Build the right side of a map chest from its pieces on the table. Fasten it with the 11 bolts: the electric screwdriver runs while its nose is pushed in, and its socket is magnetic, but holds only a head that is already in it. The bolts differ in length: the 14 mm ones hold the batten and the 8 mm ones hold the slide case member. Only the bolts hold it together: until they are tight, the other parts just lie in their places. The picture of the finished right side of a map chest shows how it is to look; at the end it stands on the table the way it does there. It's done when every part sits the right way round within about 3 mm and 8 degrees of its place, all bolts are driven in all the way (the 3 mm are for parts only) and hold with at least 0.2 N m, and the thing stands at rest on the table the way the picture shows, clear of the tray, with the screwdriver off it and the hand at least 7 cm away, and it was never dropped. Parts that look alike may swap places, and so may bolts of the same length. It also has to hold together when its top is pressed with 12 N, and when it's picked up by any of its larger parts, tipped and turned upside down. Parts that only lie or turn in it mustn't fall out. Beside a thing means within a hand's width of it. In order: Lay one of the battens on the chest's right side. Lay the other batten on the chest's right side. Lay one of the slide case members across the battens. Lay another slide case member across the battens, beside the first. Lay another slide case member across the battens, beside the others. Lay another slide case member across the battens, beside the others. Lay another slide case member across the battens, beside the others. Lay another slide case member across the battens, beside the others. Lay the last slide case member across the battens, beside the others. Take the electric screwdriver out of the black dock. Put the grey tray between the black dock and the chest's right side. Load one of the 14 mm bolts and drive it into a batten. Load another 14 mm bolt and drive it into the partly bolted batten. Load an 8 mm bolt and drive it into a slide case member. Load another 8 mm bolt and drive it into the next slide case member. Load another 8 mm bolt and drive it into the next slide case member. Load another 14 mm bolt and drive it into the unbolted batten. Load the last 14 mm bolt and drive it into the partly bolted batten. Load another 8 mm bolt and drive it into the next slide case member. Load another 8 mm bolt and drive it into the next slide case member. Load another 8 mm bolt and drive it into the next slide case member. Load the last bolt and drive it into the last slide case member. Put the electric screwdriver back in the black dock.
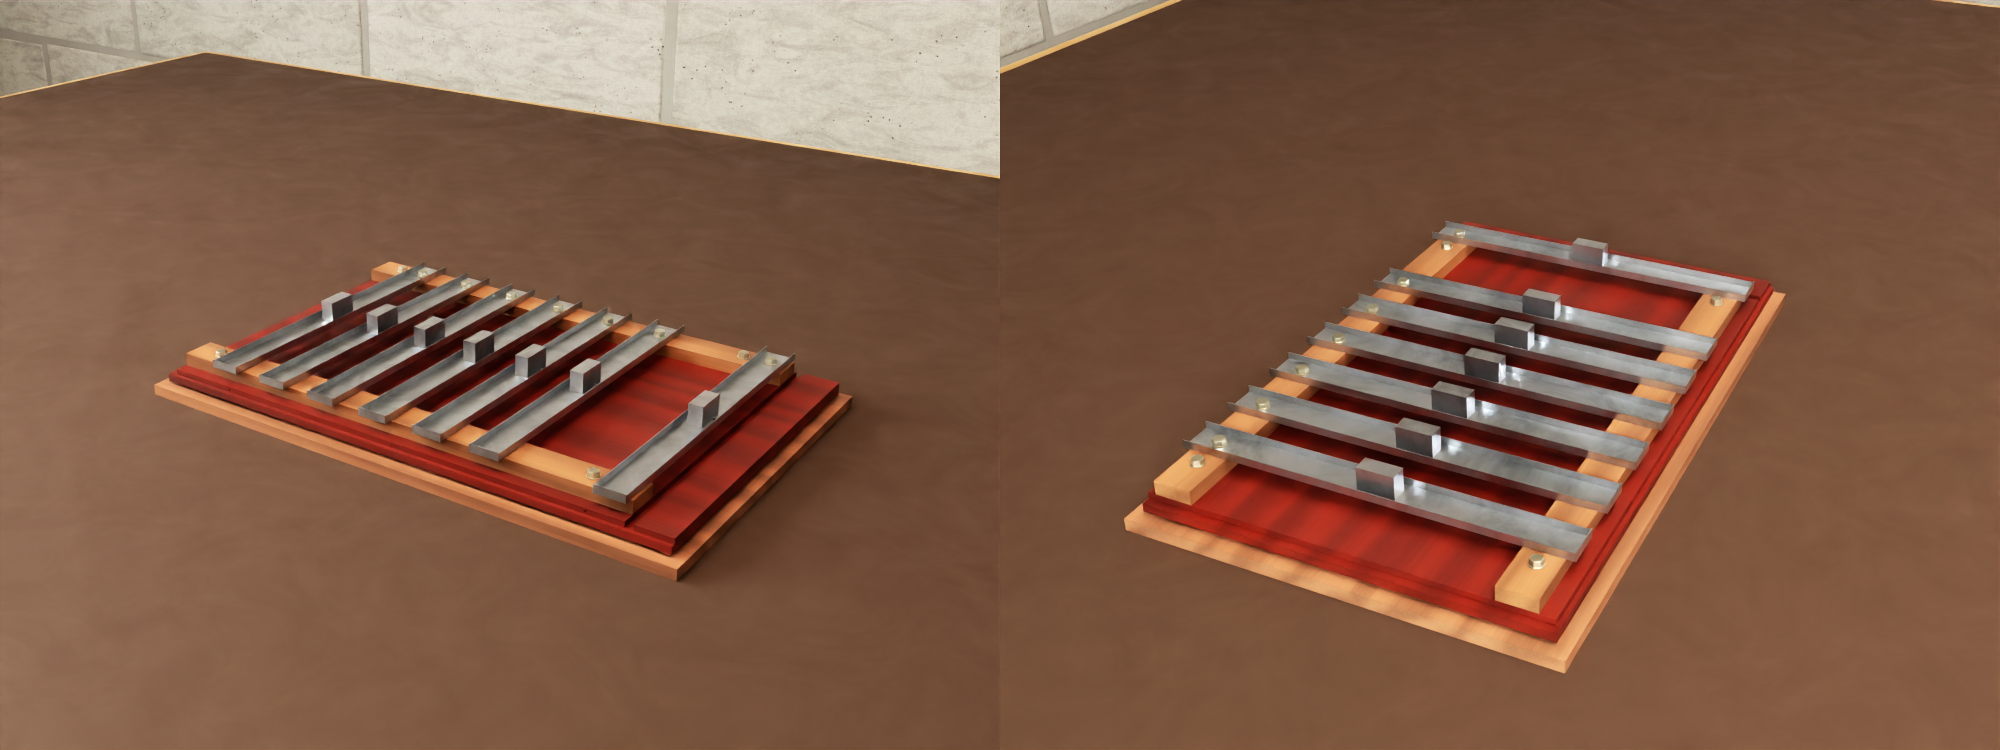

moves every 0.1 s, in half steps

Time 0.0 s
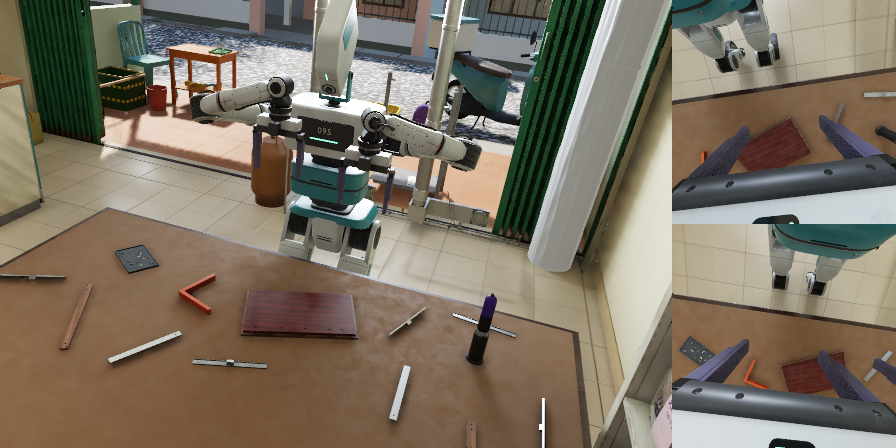C528 R471654627500600499594500467128e410617657 L538665599500600501594500466128e609621609

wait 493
R498502501500502500500
R491512505500518500500e485488516
R481526509500538500500e472472535
R472534514500554500500e465462549
R469540516500564500500e465470549
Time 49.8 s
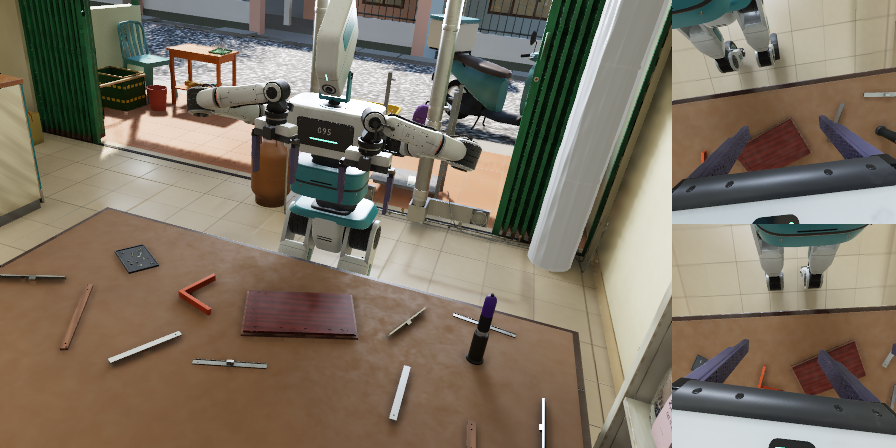C528 R468659629499600499583500444128e405612664 L538665599500600501594501467128e609621609

R468544515500566500500
R465546515500566500500
R465548515500566500500e468512533
R466546516500566500500
R469544519500566500500
